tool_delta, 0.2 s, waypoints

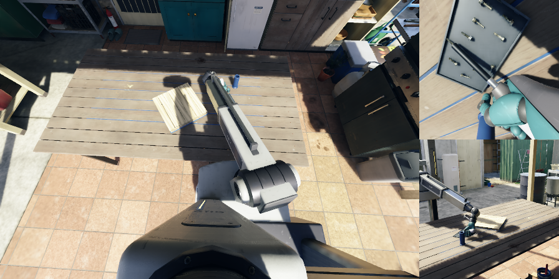R 159 846 749, 95 20 26, -24 96 13, 0, tips 35 65 102, 18 32 74, 5 29 74, -8 26 69, -20 27 70. Base. Camera 884, 0 93 36, 100 0 0

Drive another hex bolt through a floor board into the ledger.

R503493499513501501500t499502499i500500499m500500500r499502483l502499480 B500500500
